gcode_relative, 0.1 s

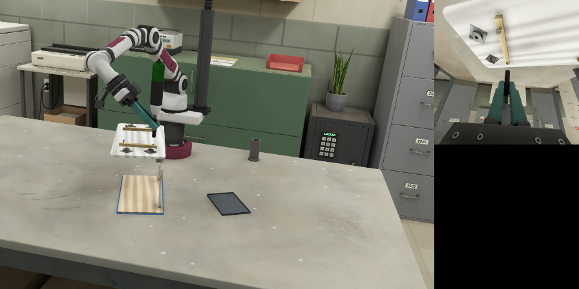R 488 77 260, -4 73 -68, -100 -6 0, 11. Camera 1778 473 669, -94 -15 -32, -19 98 9

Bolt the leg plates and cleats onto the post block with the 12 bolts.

G91 G1 X-1.5 Y4.9 Z0.1 A-0.5 B0.2 C0.5 S0.4
